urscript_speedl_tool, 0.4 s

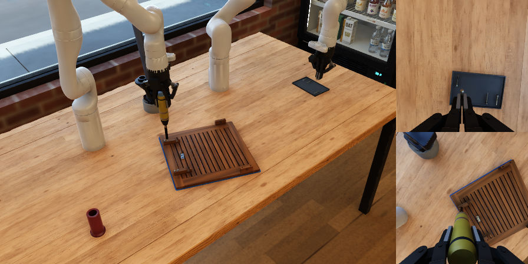R -160 797 1237, 2 100 1, 97 -2 -25, 33. L 510 919 1606, -7 100 -2, -63 -3 77, 2. Camera 1770, -2 61 80, 100 4 0

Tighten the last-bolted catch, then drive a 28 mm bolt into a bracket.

speedl(in_tool([0.001, 0.000, 0.009, 0.00, 0.00, 0.00]), a=5) # right
rq_move(186) # right
speedl(in_tool([0.202, -0.003, 0.001, 0.00, 0.51, 0.01]), a=5) # left
rq_move(255) # left
